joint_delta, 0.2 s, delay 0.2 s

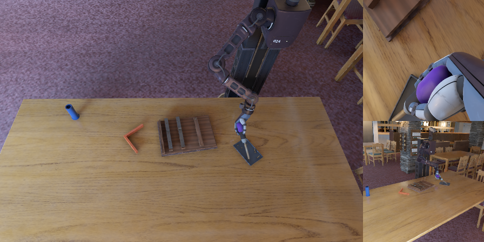R joints 48 48 -84 101 17 -70 -128, 531 -231 80, 93 3 -36, -31 -45 -84, 21, tips 12 22 104, 20 54 105, 6 58 105, -9 36 47, -18 35 42. Torso joints 721. Base. Camera 1117 -612 1180, -52 4 -85, 4 100 2

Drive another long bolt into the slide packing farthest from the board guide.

R502530502528505494498485t501514496i499495499m499490497r500500500l500500501 B500500500
